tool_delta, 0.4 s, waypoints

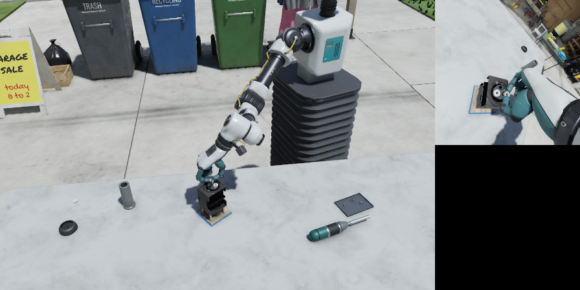R -71 851 980, 1 100 0, -96 1 -29, 4, tips 18 33 106, 19 59 108, 6 44 65, -10 42 58, -21 40 52. Base. Camera 1750, -3 58 81, 100 6 0

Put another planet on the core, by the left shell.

R500500504500500500496t500502499i501497499m500500500r500500500l500500500 B500500500
